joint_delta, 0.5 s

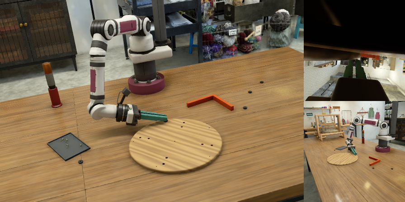R joints 38 72 89 25 100 -16, 358 -24 29, 13 95 -30, -99 12 -3, 6. Camera 1395 -280 634, -88 19 -45, 25 96 -10

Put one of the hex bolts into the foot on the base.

R500503495496506506515
